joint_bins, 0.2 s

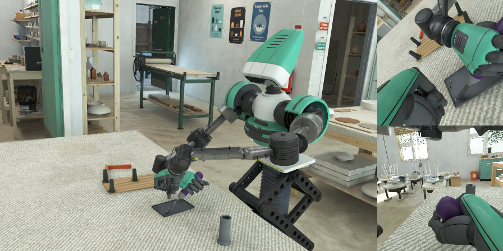R joints 50 14 -47 65 111 -89 -46, 405 47 75, -70 33 -63, 10 92 37, 0, tips 35 63 103, 20 35 71, 5 36 68, -9 33 63, -22 32 60. L joints 89 33 -91 71 113 -56 -53, 583 71 92, 0 1 -100, -16 99 1, 0, tips 21 -44 81, 18 -48 124, 6 -43 74, -10 -40 66, -22 -39 60. Torso joints 227. Base. Camera 1125 1152 686, -48 -84 -25, -88 48 5

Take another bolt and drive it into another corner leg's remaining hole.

128 128 128 128 128 128 128 0 128 128 128 128 128 128 128 128 128 128 128 128 128 128 128 128 128 128 128 128 128 128 0 128 128 128 128 128 128 128 128 128 128 128 128 128 128 128 128 128 128 128
